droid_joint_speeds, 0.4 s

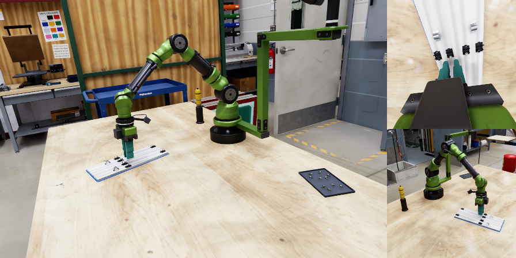R joints 6 37 9 95 -21 52 -20, 474 8 42, 7 1 -100, 22 -98 0, 13. Camera 621 1013 473, -38 -86 -33, -90 43 -8

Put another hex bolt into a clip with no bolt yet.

[-0.14, -0.12, 0.00, 0.02, -0.05, 0.20, 0.08, 0.86]
